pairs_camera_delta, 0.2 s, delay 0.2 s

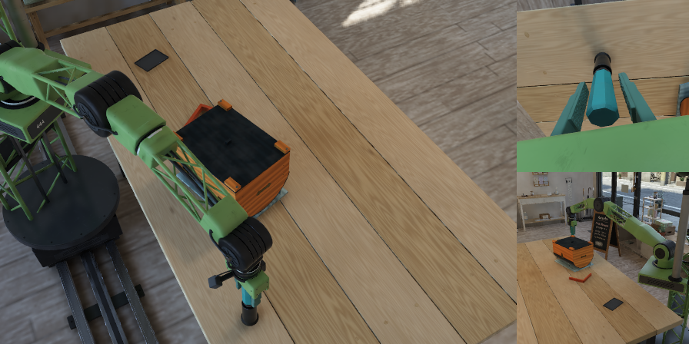R -25 306 1342, 1 63 78, -62 -60 50, 52. Base. Camera 1368, -1 -63 -77

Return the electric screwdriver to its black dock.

position x=+0 y=-31 z=-40 | base forward=+0 left=+0 turn_left=+0.0
